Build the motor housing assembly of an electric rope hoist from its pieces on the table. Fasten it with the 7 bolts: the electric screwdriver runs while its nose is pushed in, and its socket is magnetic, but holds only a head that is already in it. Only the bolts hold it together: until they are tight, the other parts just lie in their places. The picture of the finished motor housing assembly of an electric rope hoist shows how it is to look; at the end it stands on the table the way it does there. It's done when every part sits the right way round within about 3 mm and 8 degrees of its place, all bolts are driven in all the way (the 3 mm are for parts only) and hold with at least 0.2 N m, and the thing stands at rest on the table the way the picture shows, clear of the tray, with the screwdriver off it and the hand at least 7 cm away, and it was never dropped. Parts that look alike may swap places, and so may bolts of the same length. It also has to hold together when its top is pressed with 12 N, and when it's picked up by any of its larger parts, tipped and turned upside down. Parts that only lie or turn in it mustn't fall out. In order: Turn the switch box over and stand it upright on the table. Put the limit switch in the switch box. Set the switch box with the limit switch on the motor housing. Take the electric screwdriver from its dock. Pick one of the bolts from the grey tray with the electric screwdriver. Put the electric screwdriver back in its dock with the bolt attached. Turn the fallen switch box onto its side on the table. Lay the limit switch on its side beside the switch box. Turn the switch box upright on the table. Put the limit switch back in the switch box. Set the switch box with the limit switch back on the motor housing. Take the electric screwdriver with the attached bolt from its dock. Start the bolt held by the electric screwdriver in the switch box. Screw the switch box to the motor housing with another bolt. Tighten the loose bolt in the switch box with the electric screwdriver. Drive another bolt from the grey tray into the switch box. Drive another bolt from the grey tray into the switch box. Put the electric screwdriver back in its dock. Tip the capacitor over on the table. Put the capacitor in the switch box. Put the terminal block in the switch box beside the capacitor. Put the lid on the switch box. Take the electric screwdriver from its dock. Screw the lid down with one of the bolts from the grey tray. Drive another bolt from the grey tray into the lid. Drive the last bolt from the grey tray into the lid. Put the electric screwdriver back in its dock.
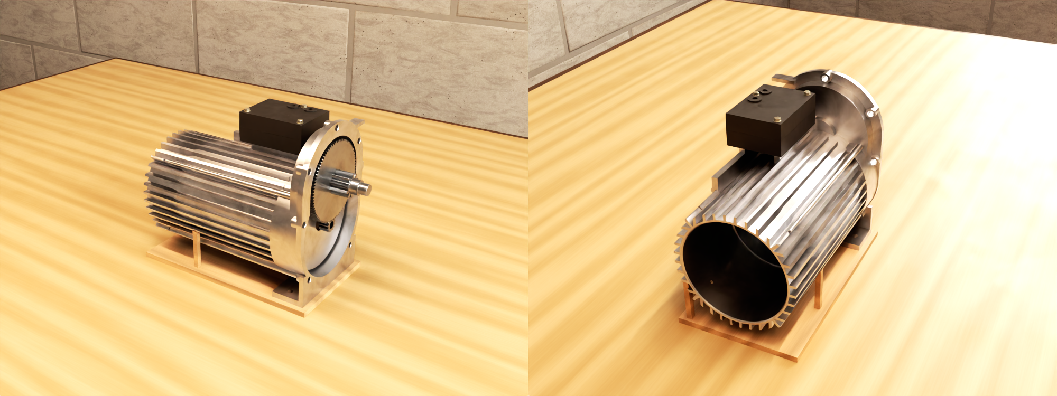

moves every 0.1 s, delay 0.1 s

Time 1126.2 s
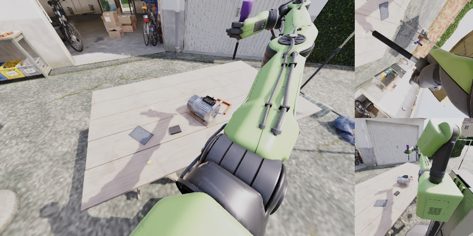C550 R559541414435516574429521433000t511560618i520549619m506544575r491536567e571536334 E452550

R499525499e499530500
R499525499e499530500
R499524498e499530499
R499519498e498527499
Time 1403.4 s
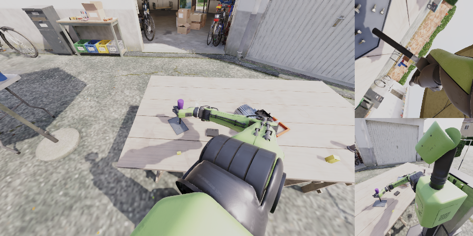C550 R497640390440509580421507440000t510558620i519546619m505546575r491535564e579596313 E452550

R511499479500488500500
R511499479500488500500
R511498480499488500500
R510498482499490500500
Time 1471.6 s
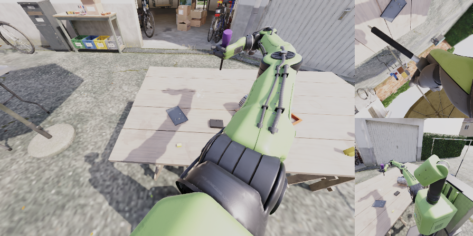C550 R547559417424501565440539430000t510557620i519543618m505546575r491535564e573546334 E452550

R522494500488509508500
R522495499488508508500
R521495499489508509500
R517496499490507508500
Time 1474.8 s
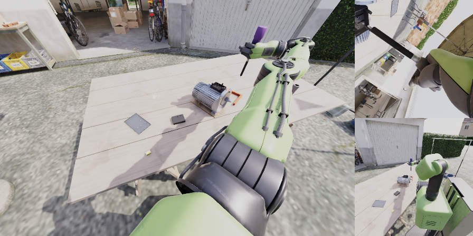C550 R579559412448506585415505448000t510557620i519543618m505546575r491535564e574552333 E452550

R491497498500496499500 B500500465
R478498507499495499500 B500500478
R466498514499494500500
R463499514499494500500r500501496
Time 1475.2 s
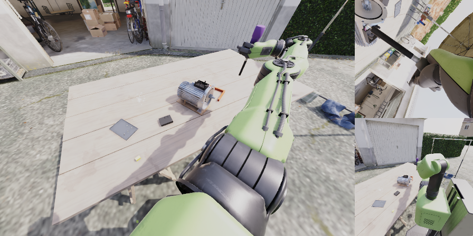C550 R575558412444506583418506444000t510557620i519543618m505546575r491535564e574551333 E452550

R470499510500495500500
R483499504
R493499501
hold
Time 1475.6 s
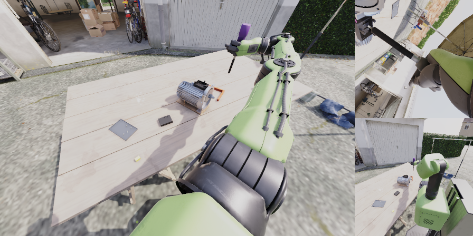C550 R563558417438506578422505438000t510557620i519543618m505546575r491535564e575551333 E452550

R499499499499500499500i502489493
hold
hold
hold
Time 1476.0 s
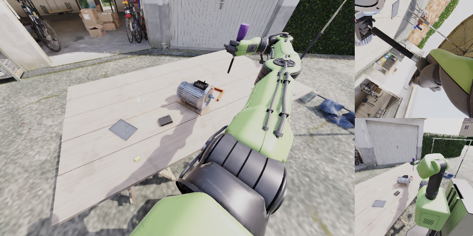C550 R562558417438506578422505438000t510557620i519543618m505546575r491535564e575550333 E452550

hold
Ri502490494
R499497499
R500494499
R500492499500500500500
R500491499
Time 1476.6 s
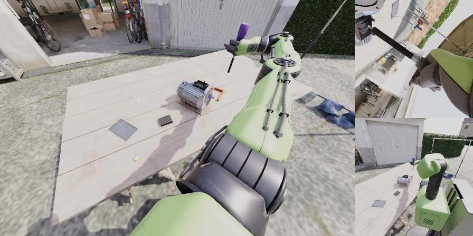C550 R562557417438506578422505438000t509557620i519543618m505546575r491535564e575550333 E452550

hold
R499497499
hold
R500498500500500500500
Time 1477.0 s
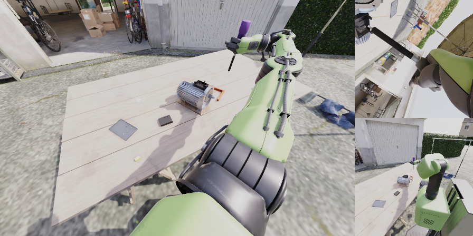C550 R562555417438506578422505438000t509557620i519543618m505546575r491535564e575549333 E452550

hold
hold
R499500499
R499506499
R500514499e500515500
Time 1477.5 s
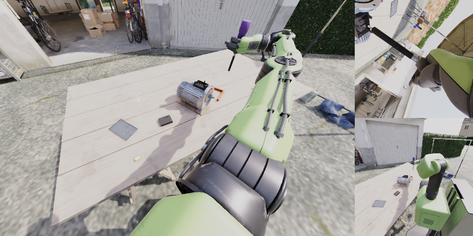C550 R562555417438505578422505438000t509557620i519543618m505546575r491535564e575549333 E452550

R500520499e500523500
R500522500e500526500
R499517500e500521500
R499509499
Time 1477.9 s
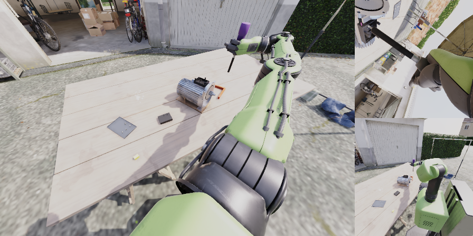C550 R562557417438505578422505438000t509557620i519543618m505546575r491535564e575550333 E452550

hold
hold
hold
hold
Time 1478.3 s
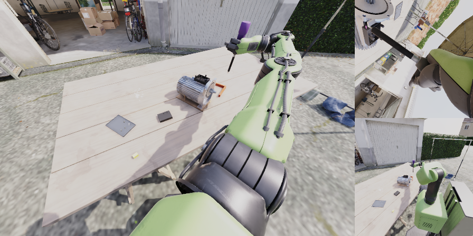C550 R562556417438505578422505438000t509557620i519543618m505546575r491535564e575550333 E452550

hold
hold
hold
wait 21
R494499499499498500500
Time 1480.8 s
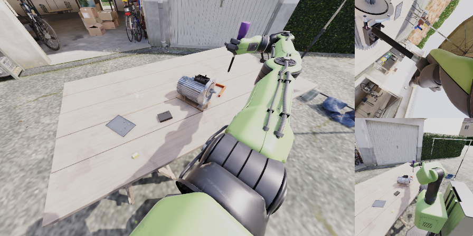C550 R562556417438505578422505438000t509557620i519543618m505546575r491535564e575550333 E452550

R483499498499495499500
R475498497500492499500
R473498497500492499500
R473498497499493499500
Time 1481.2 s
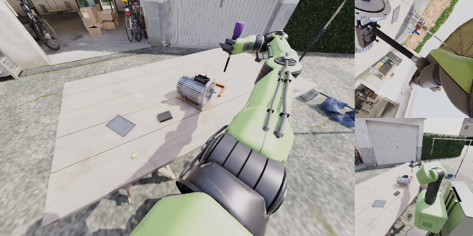C550 R554556416432506573427506432000t509557620i519543618m505546575r491535564e575549333 E452550

R474498497499493500500
R474499496500494500500
R474500497500494500500
R474499497499495499500
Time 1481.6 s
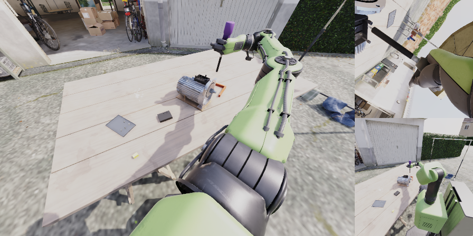C550 R542556415425506566434506425000t509557620i519543618m505546575r491535564e575549333 E452550

R475499497499496499500
R475499497500497500500
R475499498500497500500t511526485
R480503498
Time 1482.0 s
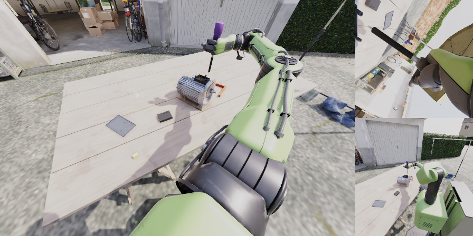C550 R531556414421506562439505421000t509557620i519543618m505546575r491535564e575549333 E452550

R490511499
R498518499
R501521499
R500517499
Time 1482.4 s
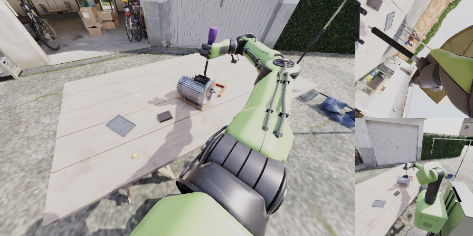C550 R527562414421506561440505421000t509557620i519543618m505546575r491535564e575551333 E452550

R499507499
hold
hold
hold
hold
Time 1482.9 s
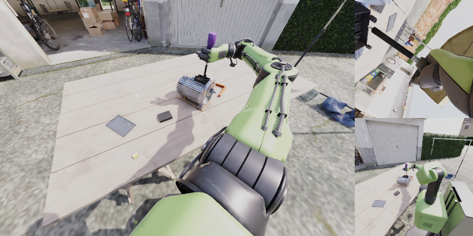C550 R527565414421506561439505421000t509557620i519543618m505546575r491535564e575553333 E452550

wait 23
R499502498
R498505497500499499500i502491495
R498506498
R499505499
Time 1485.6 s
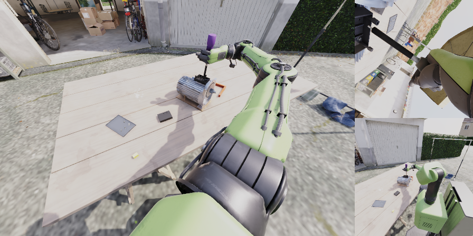C550 R526567414420506560440506420000t509557620i519544618m505546575r491535564e575554333 E452550

R500505499i502490494
R500504499
R500503499
R499502500
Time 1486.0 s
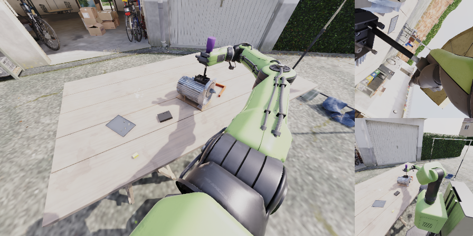C550 R526570413420506560440506420000t510557620i519544618m505546575r491535564e575555333 E452550

R499501500
hold
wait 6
R500499499499500500500
hold
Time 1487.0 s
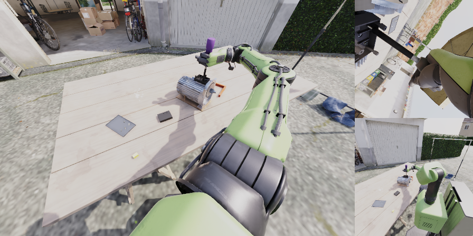C550 R526570414421506560440506420000t510557620i519544618m505546575r491535564e575555333 E452550

hold
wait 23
R500498500500500499500
R501498500
hold
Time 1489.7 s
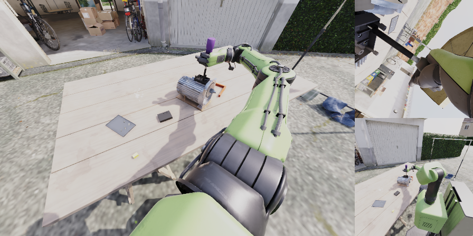C550 R526570414421506560440506420000t510557620i519544618m505546575r491535564e575555333 E452550

hold
R500499500
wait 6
R500500499500500499500
R500502499
R500502500
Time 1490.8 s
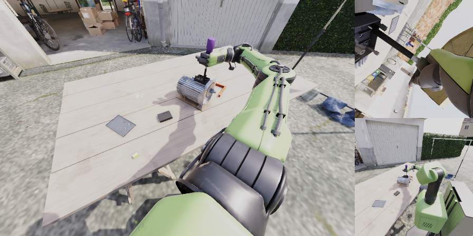C550 R527571414421506561440506420000t510557620i519544618m505546575r491535564e575555333 E452550

R500502500
hold
hold
hold
hold
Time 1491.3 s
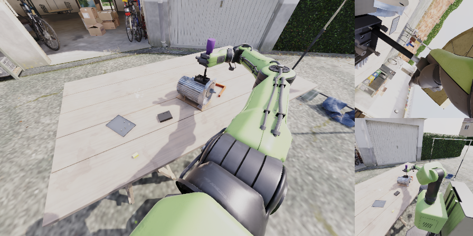C550 R527571414421507561440507421000t510557620i519544618m505546575r491535564e575555333 E452550

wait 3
R500501500
hold
hold
R500499500
R500497501
R500496501
hold
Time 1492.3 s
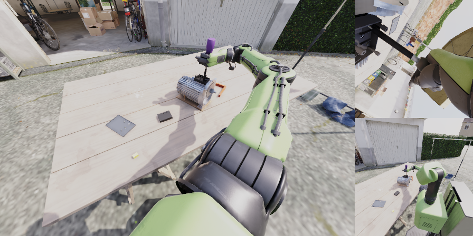C550 R527571414421507561439506421000t510557620i519544618m505546575r491535564e575555333 E452550

R499498499500500500500
hold
R500499500
hold
hold
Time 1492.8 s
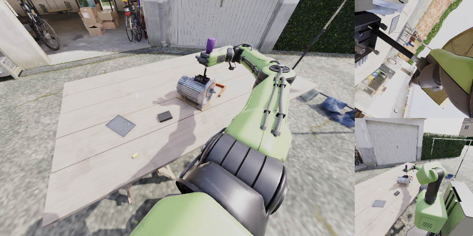C550 R527570414421506561439506421000t510557620i519544618m505546575r491535564e575555333 E452550

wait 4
R499500499
R499502499
R500503499
R500502499
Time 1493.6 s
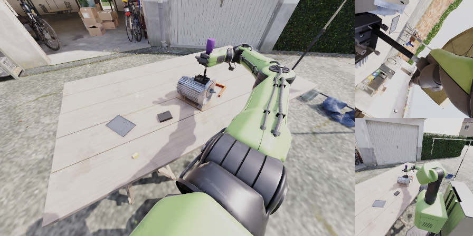C550 R527571414421506561439506421000t510557620i519544618m505546575r491535564e575556333 E452550

R500501499
hold
hold
hold
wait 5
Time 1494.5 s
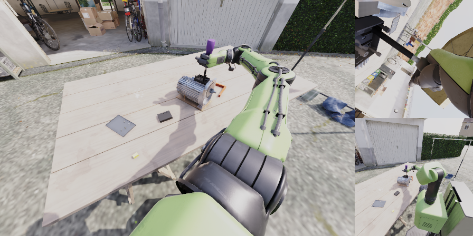C550 R527572414421506561439506421000t510557620i519544618m505546575r491535564e575556333 E452550

hold
R500501500
R500502500
R499502500
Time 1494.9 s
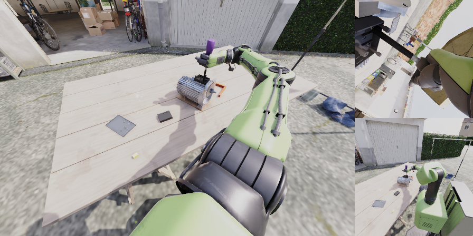C550 R527572414421506561439506421000t510557620i519544618m505546575r491535564e575556333 E452550

hold
R500501501
R500501501500500500500e500502500
hold
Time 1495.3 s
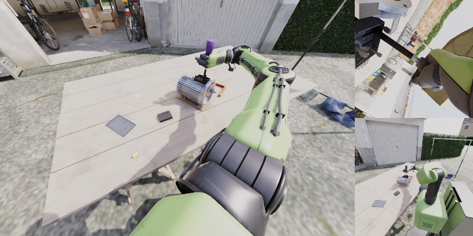C550 R527571414421507561439507421000t510557620i519544618m505546575r491535564e575555333 E452550

hold
hold
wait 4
R500501500
R500503501500501500500
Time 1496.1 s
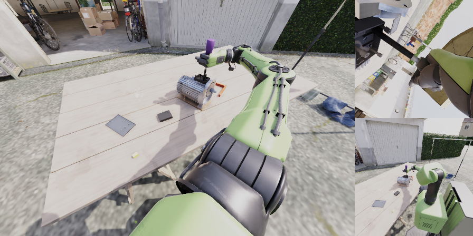C550 R527572414421507561439506421000t510557620i519544618m505546575r491535564e575556333 E452550

R500505501
R499506501i502489494
hold
R500504501
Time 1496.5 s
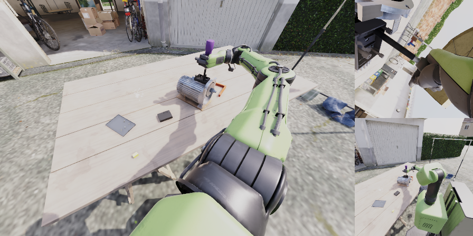C550 R526573415422508562438507422000t510557620i519544618m505546575r491535564e575556333 E452550

Ri502489493
Rt511525486
hold
hold
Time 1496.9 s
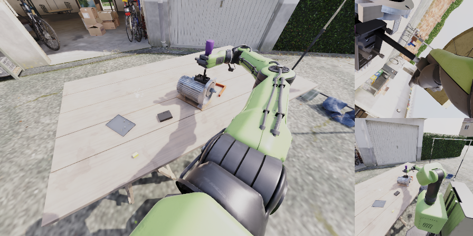C550 R526573415422508562438507422000t510557620i519543618m505546575r491535564e575556333 E452550

R500502500i502490494
R500499500
R500498500
R501498500
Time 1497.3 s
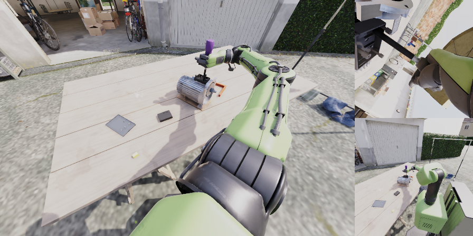C550 R526572414422508562439507421000t509557620i519543618m505546575r491535564e575555333 E452550

Rt511526485
R500500499501500501500
hold
hold
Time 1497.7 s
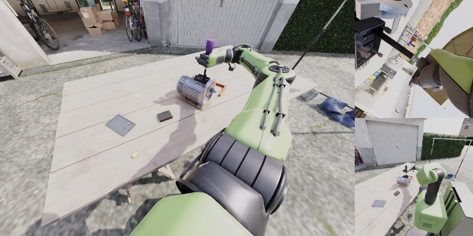C550 R527572414421507562439506421000t509557620i519543618m505546575r491535564e575556333 E452550

hold
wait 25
R500501500
R500503501
R499505501500501501500
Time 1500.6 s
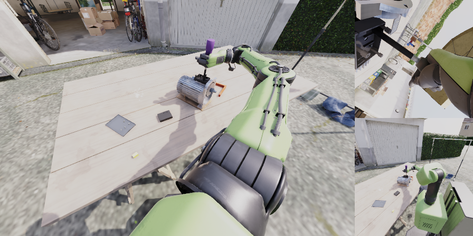C550 R527572414422507562439507421000t509557620i519543618m505546575r491535564e575556333 E452550

R499506501500501501500
R500506501
R500505501
hold
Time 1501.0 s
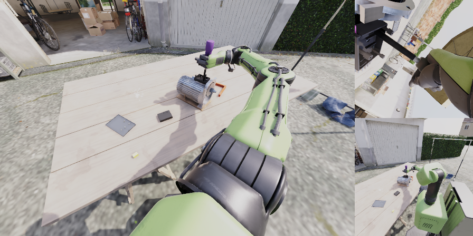C550 R526573415422508562438506422000t509557620i519543618m505546575r491535564e575556333 E452550

hold
R500505501
hold
hold
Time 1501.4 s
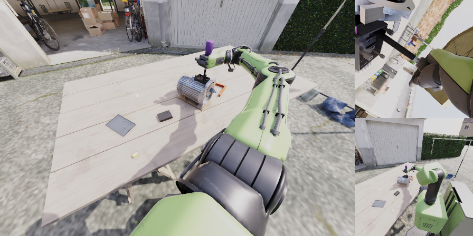C550 R526573415422508562438506422000t509557620i519543618m505546575r491535564e575556333 E452550

hold
hold
Ri502491495
hold
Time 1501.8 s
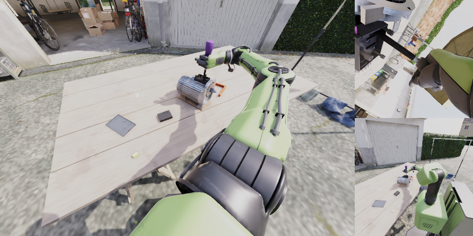C550 R526573415422508562438506422000t509557620i519543618m505546575r491535564e575556333 E452550

hold
hold
Ri502490494
hold
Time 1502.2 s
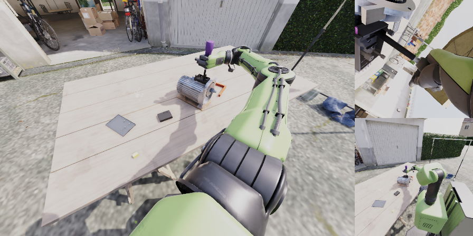C550 R526574415422508562438506422000t509557620i519543618m505546575r491535564e575556333 E452550

hold
hold
hold
hold
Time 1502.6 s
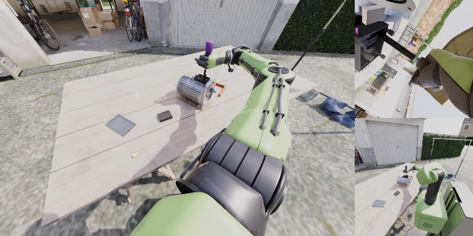C550 R526574415422508562438506422000t510557620i519543618m505546575r491535564e575556333 E452550

hold
hold
hold
R500502501
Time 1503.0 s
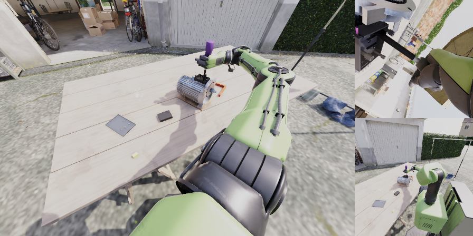C550 R526574415422508562438507422000t510557620i519543618m505546575r491535564e575556333 E452550

R500500501
R500499500
R500499500501500501500
R500499500
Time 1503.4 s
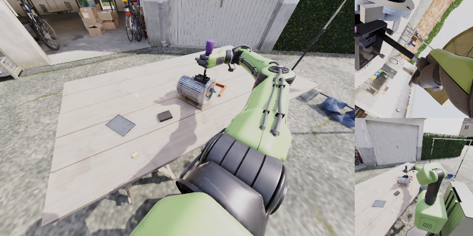C550 R527573414422508562438506422000t510557620i519543618m505546575r491535564e575556333 E452550

hold
R500501500500500501500
hold
hold
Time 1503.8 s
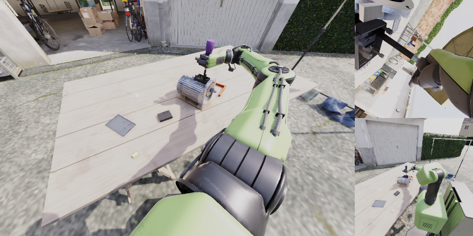C550 R527573414422508562438506421000t510557620i519543618m505546575r491535564e575556333 E452550

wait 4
R500500499
R500498499
R500497499
R500496499
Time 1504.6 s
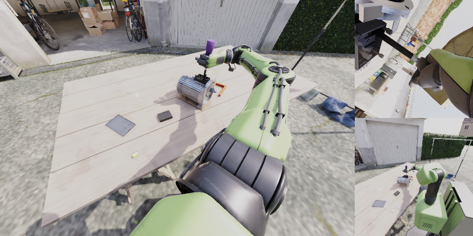C550 R527572414422507562439506421000t510557620i519543618m505546575r491535564e575556333 E452550

R500495498500499500500
R500494499
R500493501
R500492501500500500500
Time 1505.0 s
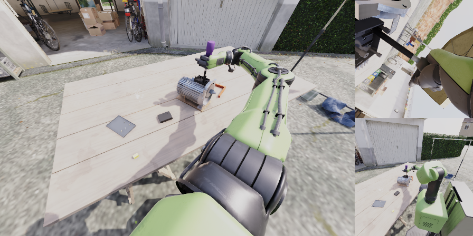C550 R527572414421506561439506421000t510557620i519543618m505546575r491535564e575556333 E452550

R500489500
R500487499
R500485499
R499484499
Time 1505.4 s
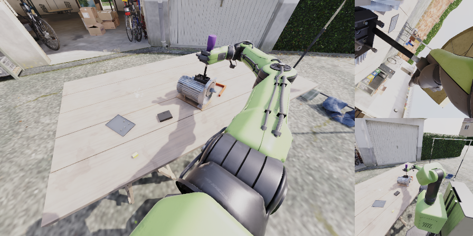C550 R527567414421506561439506421000t510557620i519543618m505546575r491535564e575554333 E452550

R499486499
hold
R500497498500500499500
R500499499
